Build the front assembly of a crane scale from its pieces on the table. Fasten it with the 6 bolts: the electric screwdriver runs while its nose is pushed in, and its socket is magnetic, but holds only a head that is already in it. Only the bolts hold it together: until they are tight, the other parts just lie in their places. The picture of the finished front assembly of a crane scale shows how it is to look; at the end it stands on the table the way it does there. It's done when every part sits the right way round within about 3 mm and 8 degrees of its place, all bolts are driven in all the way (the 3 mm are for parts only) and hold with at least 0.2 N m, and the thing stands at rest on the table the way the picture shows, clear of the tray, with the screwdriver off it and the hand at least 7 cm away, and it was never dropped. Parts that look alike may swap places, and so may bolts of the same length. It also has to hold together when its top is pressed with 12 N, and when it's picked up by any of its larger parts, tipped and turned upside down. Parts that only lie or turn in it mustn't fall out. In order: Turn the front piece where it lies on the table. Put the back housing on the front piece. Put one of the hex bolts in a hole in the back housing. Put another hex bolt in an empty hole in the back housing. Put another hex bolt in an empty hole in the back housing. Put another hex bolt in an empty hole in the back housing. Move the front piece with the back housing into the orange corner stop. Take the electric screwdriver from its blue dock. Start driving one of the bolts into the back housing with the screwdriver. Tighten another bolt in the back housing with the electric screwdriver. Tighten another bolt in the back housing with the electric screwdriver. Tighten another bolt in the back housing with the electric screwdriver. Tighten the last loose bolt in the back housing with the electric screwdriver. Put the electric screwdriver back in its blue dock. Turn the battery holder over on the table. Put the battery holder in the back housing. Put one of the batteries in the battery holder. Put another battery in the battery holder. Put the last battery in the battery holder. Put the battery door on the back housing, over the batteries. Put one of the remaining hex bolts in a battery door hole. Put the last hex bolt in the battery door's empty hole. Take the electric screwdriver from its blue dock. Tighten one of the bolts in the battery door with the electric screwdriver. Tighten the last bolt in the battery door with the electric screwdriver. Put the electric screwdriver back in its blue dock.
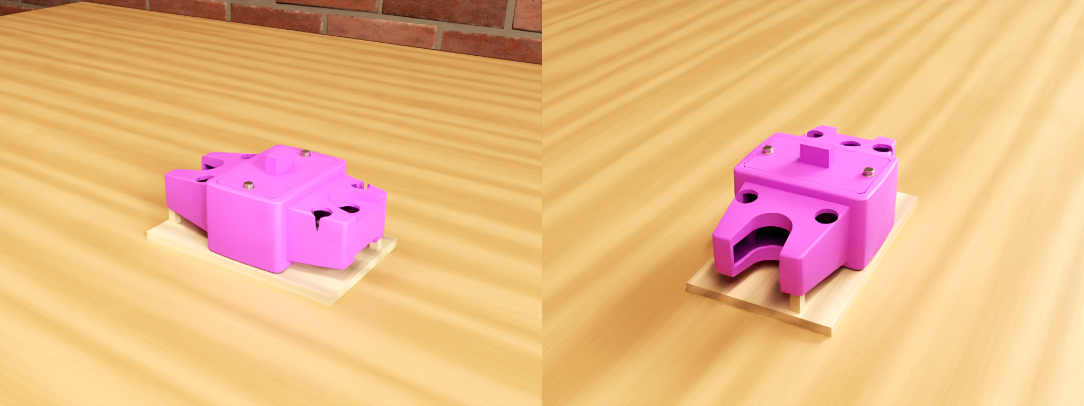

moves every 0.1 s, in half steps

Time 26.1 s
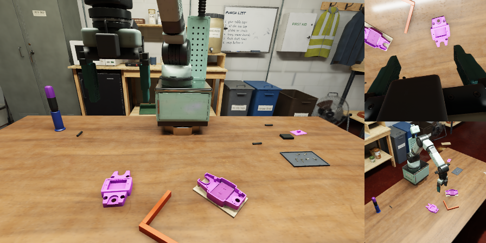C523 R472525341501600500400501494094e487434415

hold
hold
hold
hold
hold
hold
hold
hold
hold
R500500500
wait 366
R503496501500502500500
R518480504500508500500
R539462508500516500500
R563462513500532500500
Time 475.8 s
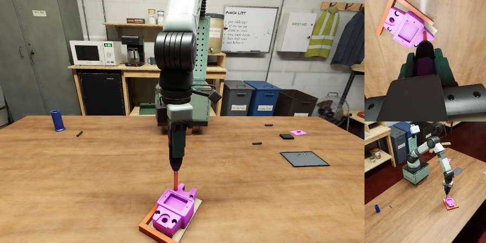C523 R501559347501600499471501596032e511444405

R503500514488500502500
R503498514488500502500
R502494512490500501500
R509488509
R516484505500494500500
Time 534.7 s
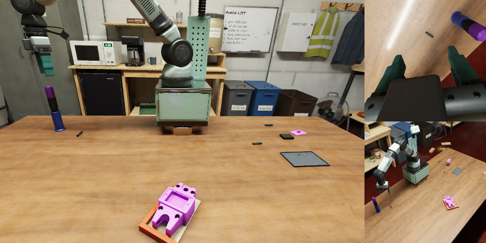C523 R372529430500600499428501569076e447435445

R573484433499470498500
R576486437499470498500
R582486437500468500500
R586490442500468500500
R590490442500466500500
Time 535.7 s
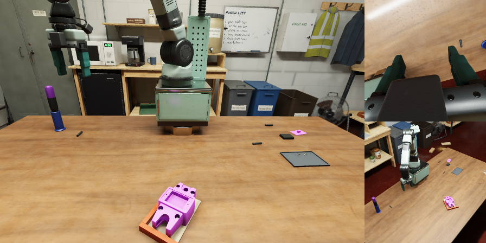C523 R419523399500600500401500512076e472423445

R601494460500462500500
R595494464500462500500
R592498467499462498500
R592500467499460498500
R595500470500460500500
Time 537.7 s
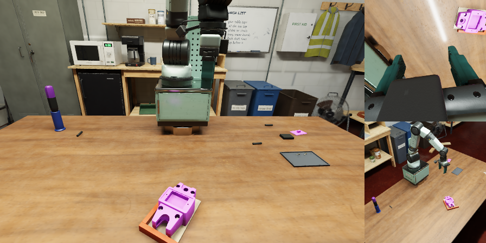C523 R526525384500600500483500402076e499419444

R602512516500458500500
R602514521500458500500
R601516525499458498500
R596516527499460498500
R596514529500460500500e525518462
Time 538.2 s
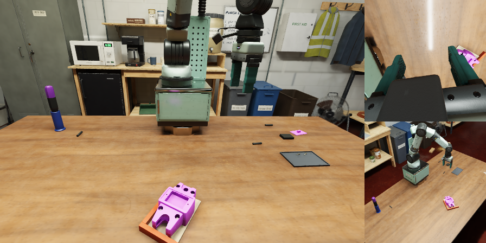C523 R552529390500600500521500402076e506422436

R593514532502460499500
R591514533502462499500
R589516532499462498500
R590520535499460498500
R591522539500462500500
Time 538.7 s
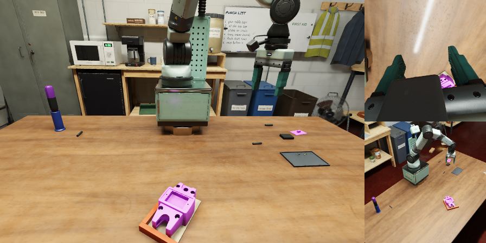C523 R577533399500600501555500416076e516428427

R591524544500464500500
R589526546500464500500
R583526546499464498500
R585530552499464498500
R583534552500464500500
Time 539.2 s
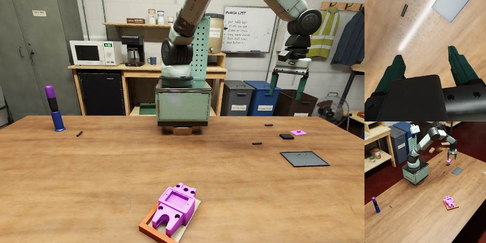C523 R600540411500600500579500439076e532437421

R582538555500466500500
R580542557499468498500
R577546561499468498500
R573548562502468499500
R568552564502468499500
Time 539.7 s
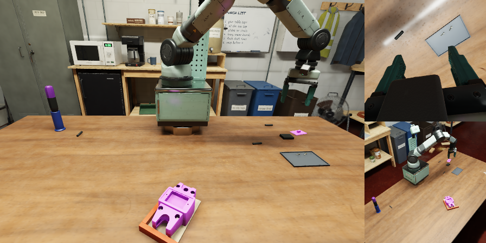C523 R620551426499600501594501466076e551451421

R560556560499470498500
R556566555499472498500
R547576547499474498500
R537586542500474500500
R529592535500474500500
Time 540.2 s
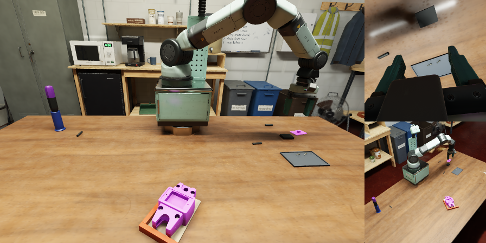C523 R633567439500600501599500489076e567467426

R520592523499478498500
R513586515499482498500
R509570508499486498500
R505544503500492500500
hold
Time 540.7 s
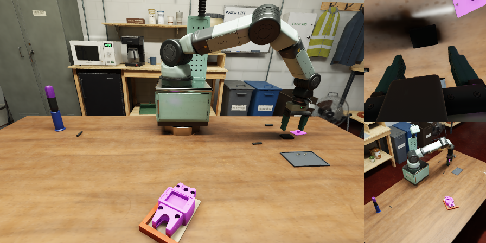C523 R637590444499600501600501506076e575481427

R500502500
R500500500
hold
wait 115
R499504503508500499505
R499510509534500501500
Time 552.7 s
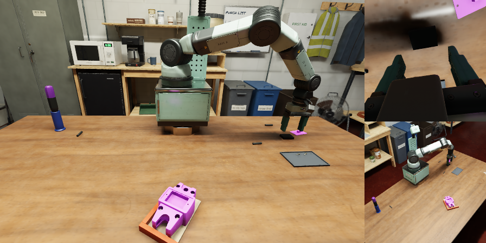C523 R637590444500600501600500506076e575482426

R499514515558500504500
R499514517571500506497
R499514517565500504500
R499520509540500501500
R500524506
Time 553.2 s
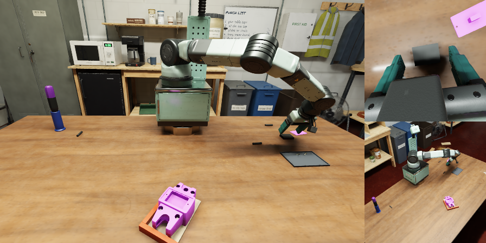C523 R637594448497587550600500507078e568505410

R499526503
R500526500
R500520500
R500512500
hold
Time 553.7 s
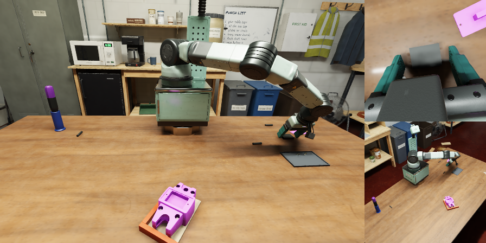C523 R637600448496586551600500507078e568509411

R502500499500500500467
hold
hold
hold
hold
